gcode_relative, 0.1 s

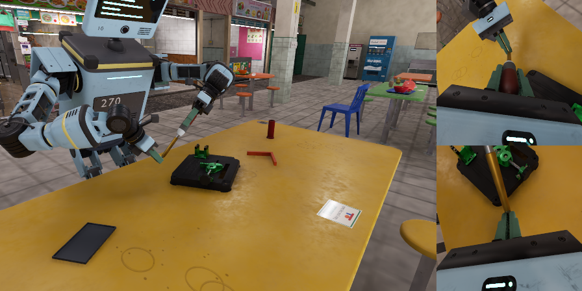R 525 -132 147, 10 59 -80, 98 -17 0, 4. L 545 -12 255, -12 -70 -70, -67 58 -46, 30. Base. Camera 1229 -688 529, -58 74 -35, 78 63 3

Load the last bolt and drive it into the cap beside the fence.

T1 G91 G1 X0.0 Y0.0 Z0.0 A0.0 B0.0 C0.0 S0.0
T2 G91 G1 X-0.5 Y-0.1 Z0.4 A-0.2 B0.2 C0.6 S0.8
